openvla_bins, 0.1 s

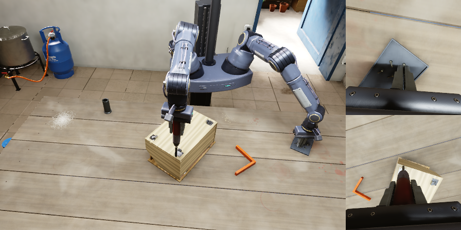R 15 62 994, -1 74 67, -97 -18 19, 32. L 678 159 1349, -1 74 67, -100 -2 1, 2. Base. Camera 1033, 1 -74 -67

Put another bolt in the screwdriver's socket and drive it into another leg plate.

128 129 129 128 128 128 50 128 128 128 128 128 128 0 128 128 128
